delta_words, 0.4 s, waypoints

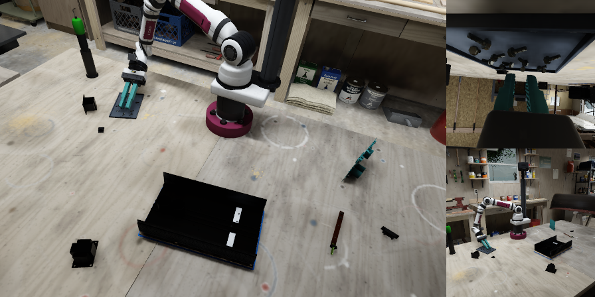R -303 644 814, -17 47 -87, 98 0 -19, 13. Camera 1432, 6 72 69, 100 -8 0

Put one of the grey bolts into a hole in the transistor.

R left 2 down 12 near 18 tipaway 0
